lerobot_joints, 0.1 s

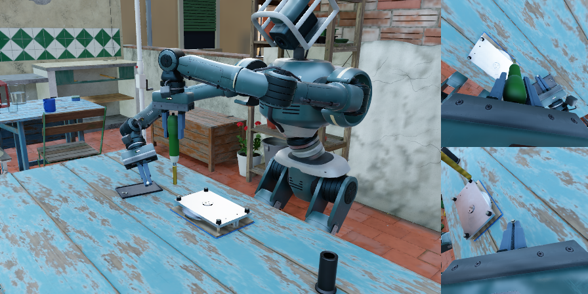R joints 65 56 -79 85 -62 55 -46, 514 -207 74, 12 69 -71, 87 -42 -26, 3. L joints 99 -2 -81 60 -87 102 -87, 506 -55 270, 1 1 -100, 49 -87 0, 34. Torso joints 347. Base. Camera 1112 856 567, -62 -72 -30, -76 65 1
{"right_j1.pos": 64.7, "right_j2.pos": 56.2, "right_j3.pos": -79.0, "right_j4.pos": 85.2, "right_j5.pos": -61.6, "right_j6.pos": 55.3, "right_j7.pos": -46.5, "right_grip.pos": 3, "left_j1.pos": 99.0, "left_j2.pos": -2.4, "left_j3.pos": -80.8, "left_j4.pos": 59.9, "left_j5.pos": -87.2, "left_j6.pos": 102.1, "left_j7.pos": -87.2, "left_grip.pos": 31, "t1.pos": 347.5, "forward.pos": 0.0, "left.pos": 0.0, "turn_left.pos": 0.0}

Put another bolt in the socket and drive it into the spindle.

{"right_j1.pos": 52.6, "right_j2.pos": 52.4, "right_j3.pos": -68.4, "right_j4.pos": 83.4, "right_j5.pos": -46.7, "right_j6.pos": 50.4, "right_j7.pos": -70.8, "right_grip.pos": 0, "left_j1.pos": 99.9, "left_j2.pos": -4.5, "left_j3.pos": -80.8, "left_j4.pos": 55.0, "left_j5.pos": -87.6, "left_j6.pos": 102.2, "left_j7.pos": -90.1, "left_grip.pos": 0, "t1.pos": 347.6, "forward.pos": 0.0, "left.pos": 0.0, "turn_left.pos": 0.0}
